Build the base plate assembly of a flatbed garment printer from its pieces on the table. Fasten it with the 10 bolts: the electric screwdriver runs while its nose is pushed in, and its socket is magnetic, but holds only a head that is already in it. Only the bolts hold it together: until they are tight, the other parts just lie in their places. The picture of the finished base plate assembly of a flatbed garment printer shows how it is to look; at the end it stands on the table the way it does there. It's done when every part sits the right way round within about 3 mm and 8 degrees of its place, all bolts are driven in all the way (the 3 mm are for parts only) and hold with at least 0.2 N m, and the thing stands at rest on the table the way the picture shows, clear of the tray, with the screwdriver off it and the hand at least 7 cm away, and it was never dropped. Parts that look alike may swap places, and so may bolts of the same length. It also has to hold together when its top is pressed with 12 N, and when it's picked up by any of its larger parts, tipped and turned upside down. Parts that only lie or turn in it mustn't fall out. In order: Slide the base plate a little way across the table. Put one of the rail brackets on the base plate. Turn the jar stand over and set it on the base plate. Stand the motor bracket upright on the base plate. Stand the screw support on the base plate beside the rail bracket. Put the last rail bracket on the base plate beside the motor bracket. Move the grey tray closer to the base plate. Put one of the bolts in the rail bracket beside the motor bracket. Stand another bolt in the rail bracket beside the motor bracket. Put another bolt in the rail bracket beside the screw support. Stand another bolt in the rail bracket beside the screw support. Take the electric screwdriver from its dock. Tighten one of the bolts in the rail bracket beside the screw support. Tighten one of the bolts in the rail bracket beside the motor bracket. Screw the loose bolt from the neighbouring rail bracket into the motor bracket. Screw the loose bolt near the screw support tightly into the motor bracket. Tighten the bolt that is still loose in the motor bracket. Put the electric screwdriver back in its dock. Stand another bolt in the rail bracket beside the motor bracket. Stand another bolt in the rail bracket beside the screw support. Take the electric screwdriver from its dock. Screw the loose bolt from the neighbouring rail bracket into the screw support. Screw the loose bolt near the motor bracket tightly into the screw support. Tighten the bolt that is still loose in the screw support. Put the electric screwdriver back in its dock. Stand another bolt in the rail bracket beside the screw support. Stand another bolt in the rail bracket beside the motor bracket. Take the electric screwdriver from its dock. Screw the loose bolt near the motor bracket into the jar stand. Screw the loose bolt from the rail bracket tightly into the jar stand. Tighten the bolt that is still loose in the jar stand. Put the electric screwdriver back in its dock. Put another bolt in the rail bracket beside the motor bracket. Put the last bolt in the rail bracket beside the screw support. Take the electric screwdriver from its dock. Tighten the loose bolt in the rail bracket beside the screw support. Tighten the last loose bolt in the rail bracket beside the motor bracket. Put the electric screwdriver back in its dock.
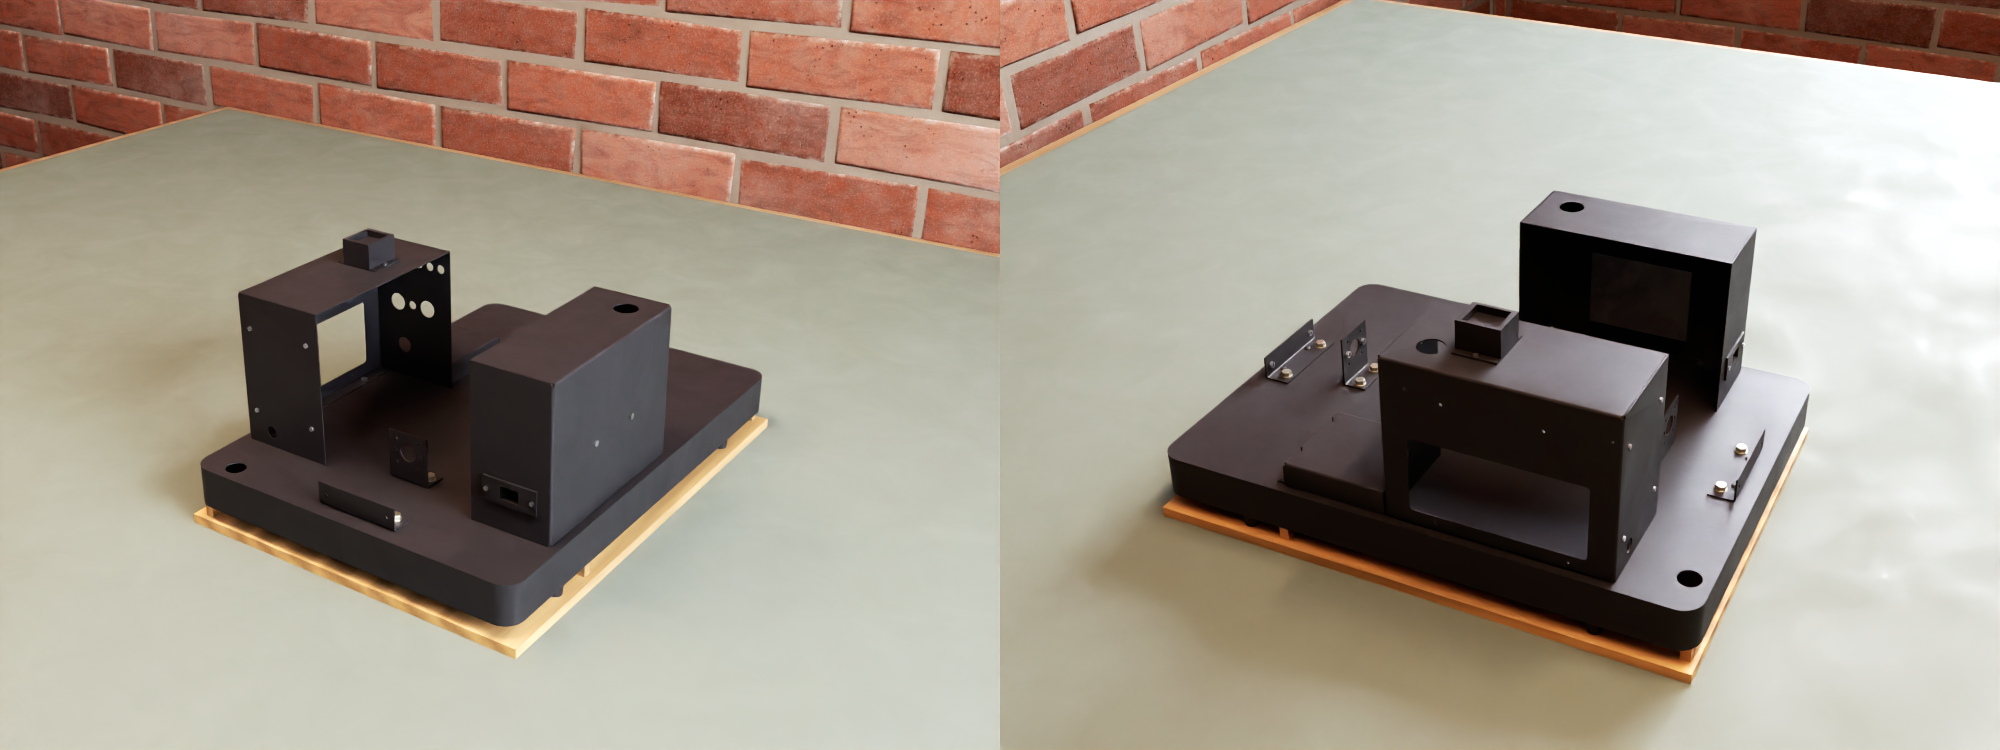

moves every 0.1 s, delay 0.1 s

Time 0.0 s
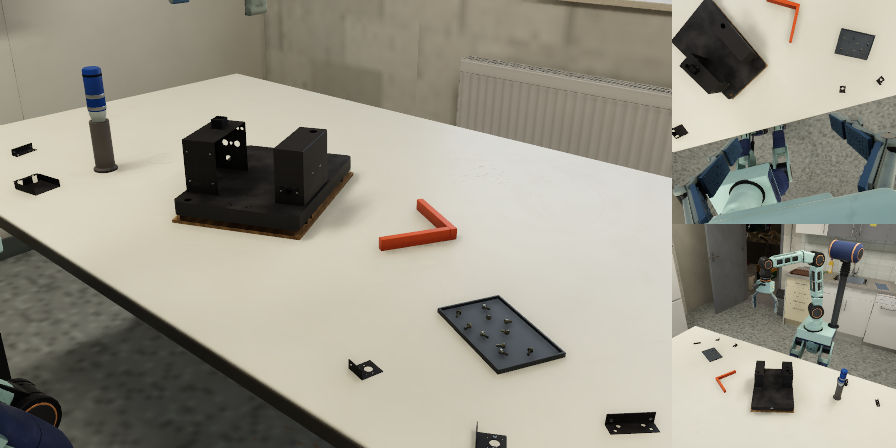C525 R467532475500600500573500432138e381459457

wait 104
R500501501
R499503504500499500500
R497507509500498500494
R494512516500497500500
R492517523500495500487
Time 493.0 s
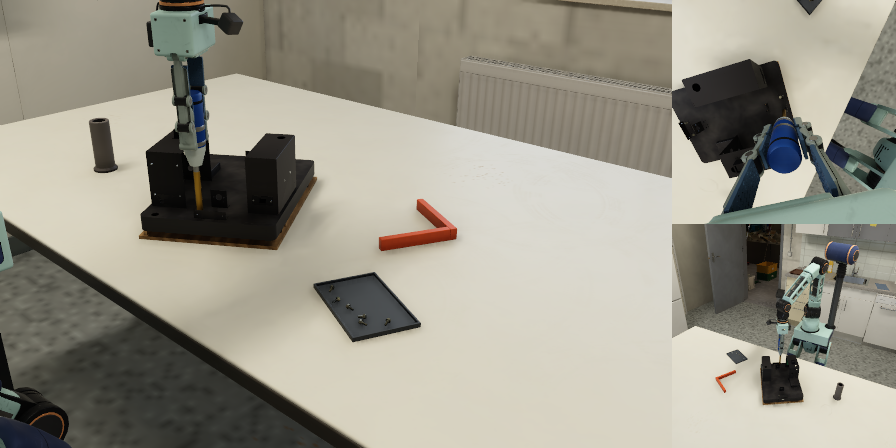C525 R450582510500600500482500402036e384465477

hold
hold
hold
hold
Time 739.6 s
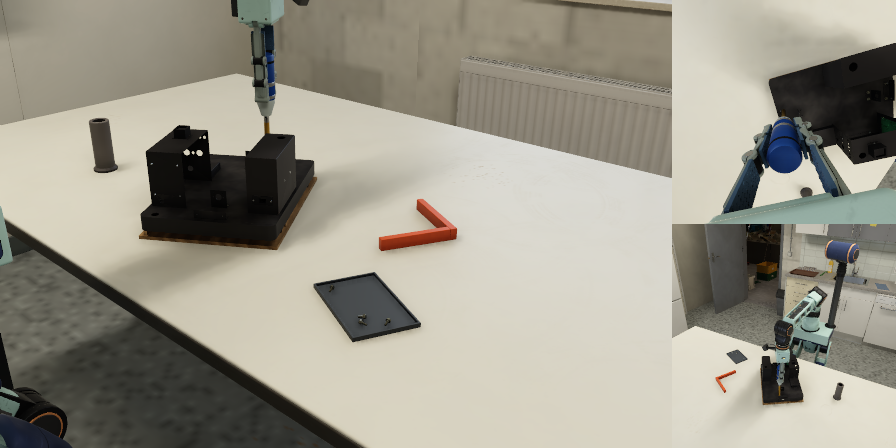C525 R471581575500600500482500402036e404498520

R500500499500493500500
R500500500500475500500
R500500500499460500500
R500500500500455500500
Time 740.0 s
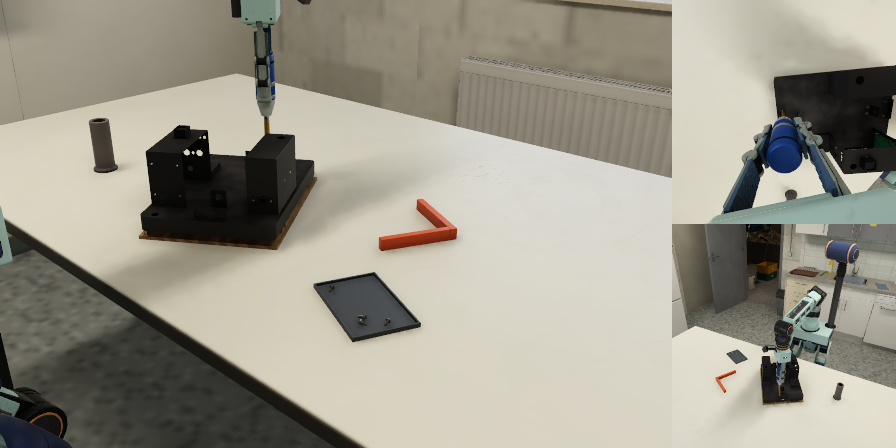C525 R471581575501600500516500401036e405497518

R500500500500454500500
R500500500500454500500
R500500500499455500500
R500500500499454501500
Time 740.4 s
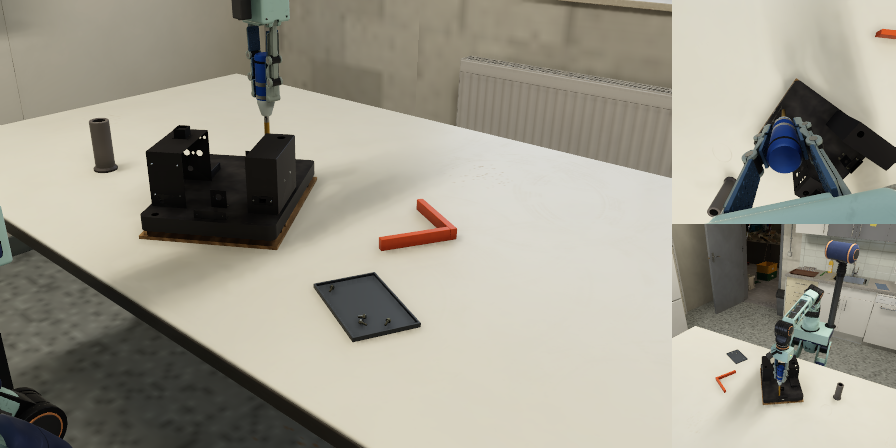C525 R471581575501600501575500434036e408495515

R500500501500454501500
R500500500500455501500
R499500500500454500500
R499500500500453500500e503499497
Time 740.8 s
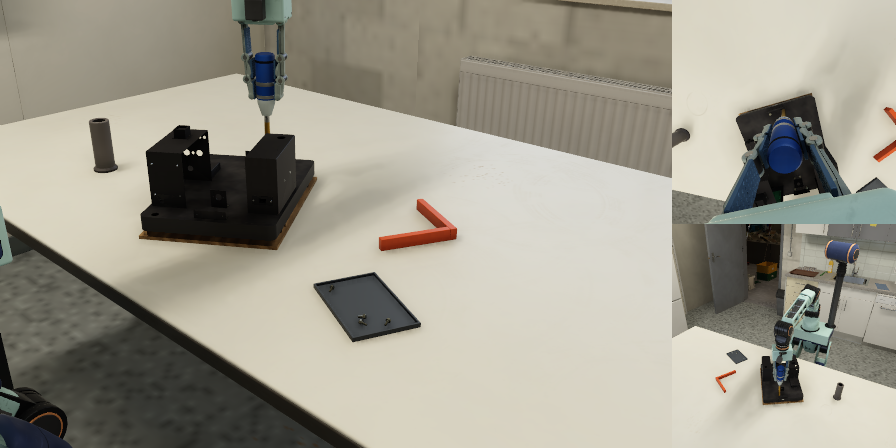C525 R471581576500600500600500499036e411495513

R499500500500455500500
R499500501499454500500
R499500500499454500500
R500500499500455501500
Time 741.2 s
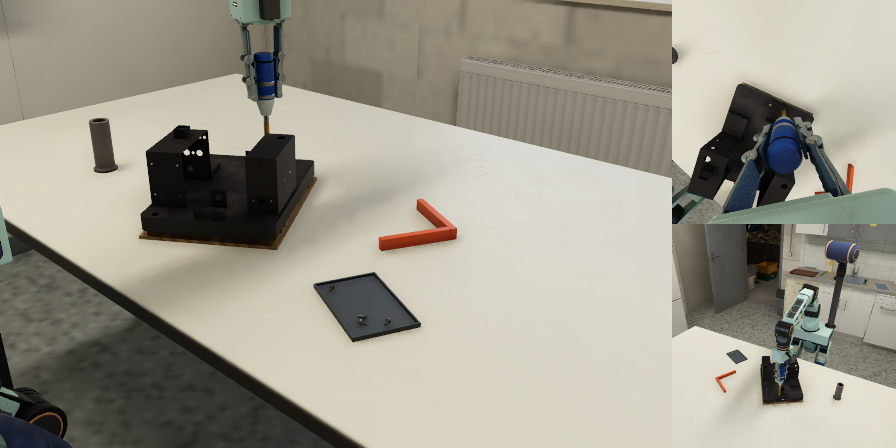C525 R471581576501600500571500570036e413495511

R499500499500455501500
R499500500500455500500
R499500500500462500500
R499500499500480500500
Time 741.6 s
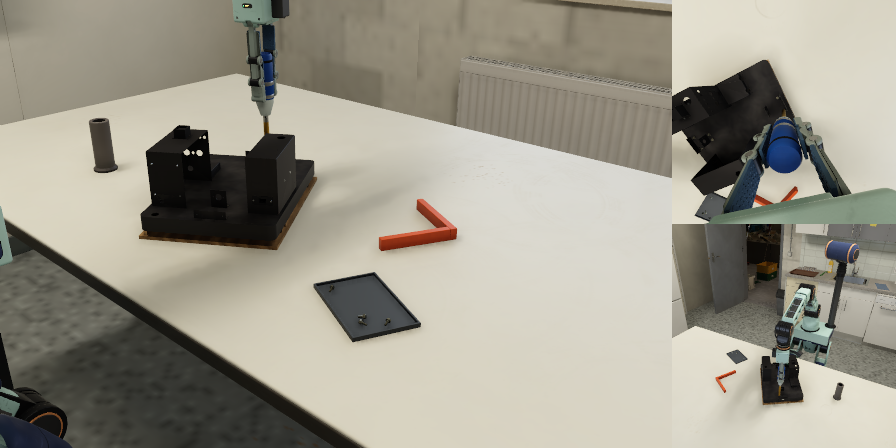C525 R470581576501600500523500597036e416494508

R500500500
R500500500
hold
hold
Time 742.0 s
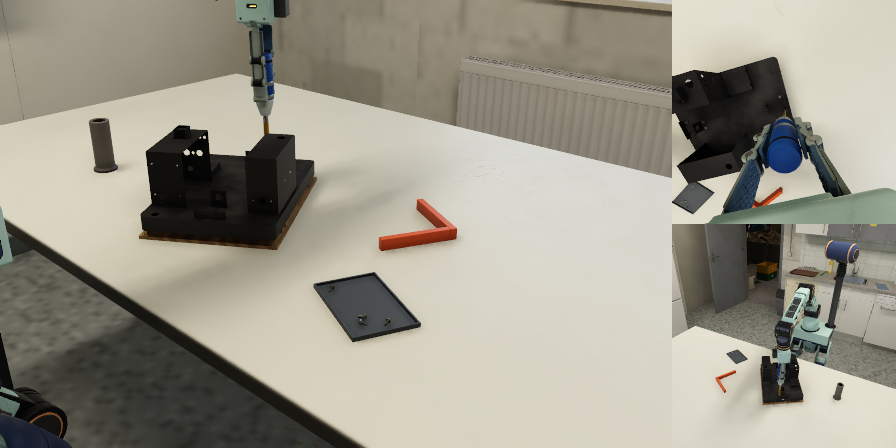C525 R470581576501600501518499598036e416494508

R500497500
R500493500e499495502
R500490500
hold
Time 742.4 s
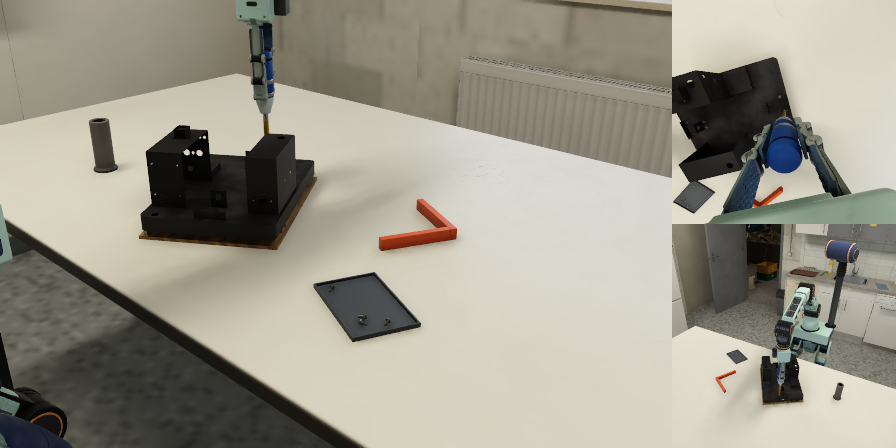C525 R470579576501600500518500598036e416492508

hold
hold
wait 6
R499496500
R499492499
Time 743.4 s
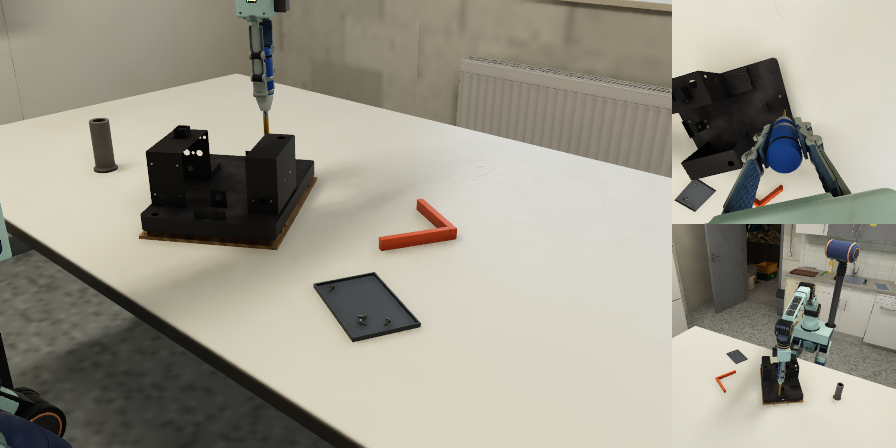C525 R470579576501600500518500598036e416492508

R499487499500505500500
R499485499500511500500
R499486499500519500500
R498487499500526500500
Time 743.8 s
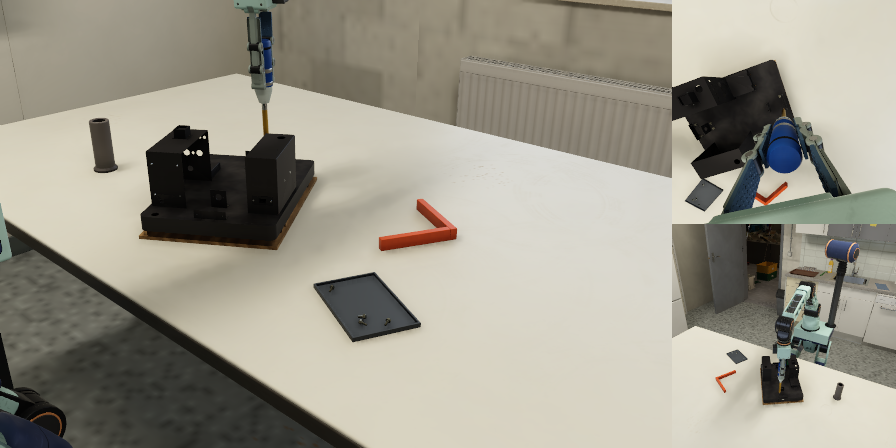C525 R470574575501600500530499595036e414491508

R498490499500532500500
R498493498500535500500
R498495497500536500500
R498496497500536500500
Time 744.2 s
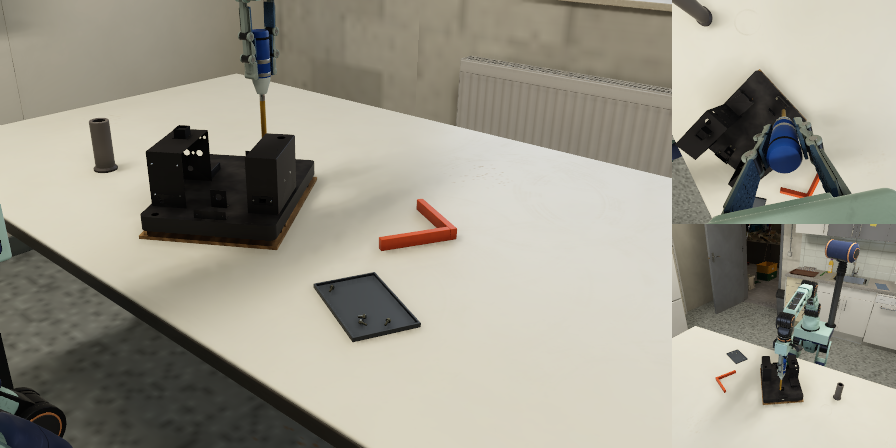C525 R469571575501600500571499570036e412489508

R499497497500537500500
R499498496500537501500
R500499496500538500500
R500499496500537500500
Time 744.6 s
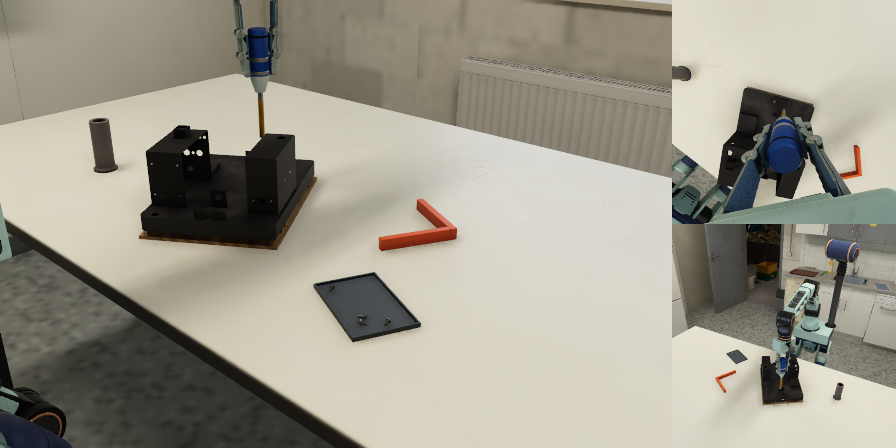C525 R469570573500600500599500514036e409488509

R499499495500537500500
R499499495500536500500
R499499495500537500500e491499505
R499499495499537500500
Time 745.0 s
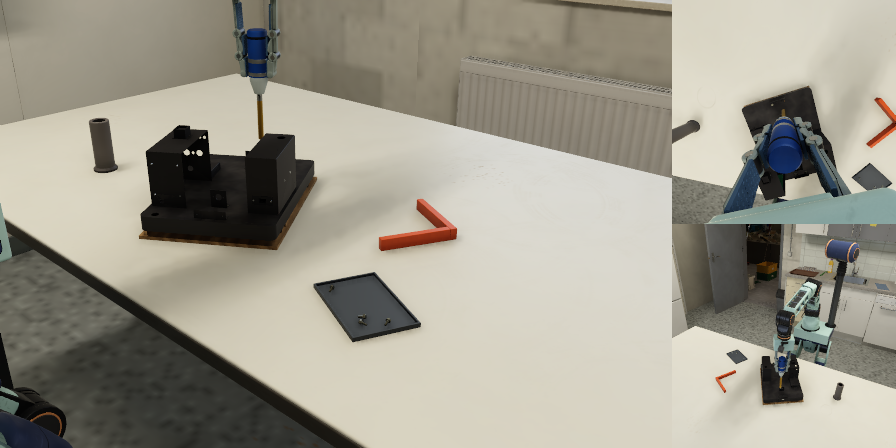C525 R469570571500600501594500466036e406487510

R499500494499537500500
R500499493500537500500
R499498493500537500500
R498498493500537500500
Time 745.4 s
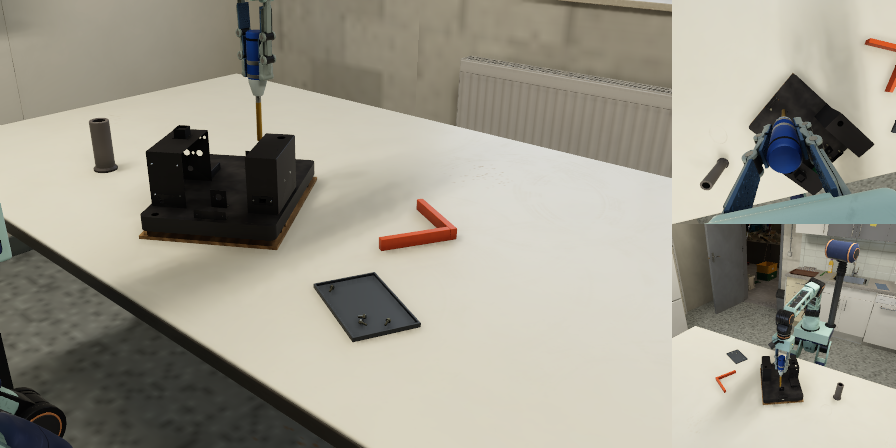C525 R468570568500600500555500416036e403486511

R497499493500537500500
R497499492500536500500
R497498493500532500500
R497499493500528500500
